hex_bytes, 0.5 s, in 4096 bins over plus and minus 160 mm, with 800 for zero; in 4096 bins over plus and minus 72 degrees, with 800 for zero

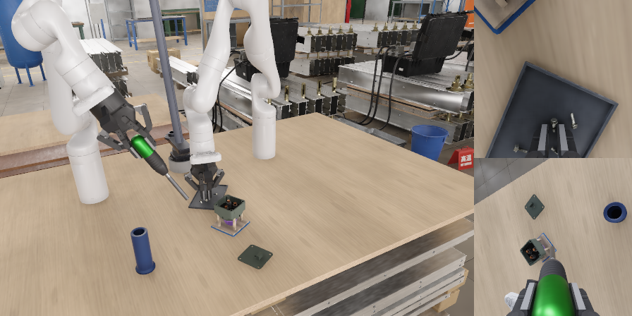R -233 314 749, 48 87 8, -85 49 -17, 32. L -120 577 966, 0 100 0, -97 0 -24, 8. Camera 605, -1 43 90, 100 3 0

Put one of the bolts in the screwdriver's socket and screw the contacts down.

800800800800800800FEC806803808800800800FF1
